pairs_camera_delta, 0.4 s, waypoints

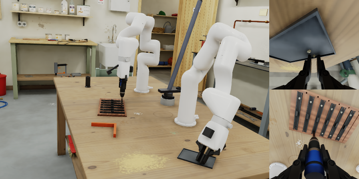R -75 -30 1566, -8 96 27, -36 -28 89, 31. L 281 280 1045, -47 88 -6, 57 26 -78, 13. Camera 560, 7 -96 -27

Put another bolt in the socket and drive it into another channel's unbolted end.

R: position x=-1 y=+10 z=+5 rotation rx=+0.3 ry=+0.0 rz=-0.1 grip=-31 | L: position x=-2 y=+1 z=+0 rotation rx=-0.1 ry=+0.0 rz=+0.1
